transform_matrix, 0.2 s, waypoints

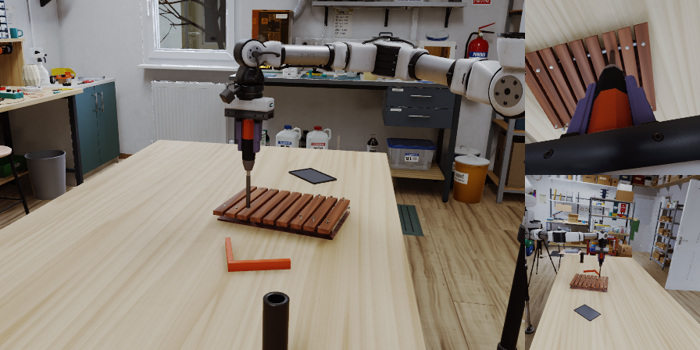R 813 -122 206, 0 1 -100, 97 -24 0, 31. Base. Camera 604 1042 494, 14 -95 -29, -99 -15 1
matrix: 0.236 0.972 0.003 0.813 0.972 -0.236 0.005 -0.122 0.006 0.002 -1.000 0.206; gripper: 0.031
base: 0.000 0.000 0.000

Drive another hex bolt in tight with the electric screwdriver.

matrix: 0.237 0.972 -0.002 0.814 0.971 -0.237 0.006 -0.120 0.005 -0.004 -1.000 0.206; gripper: 0.000
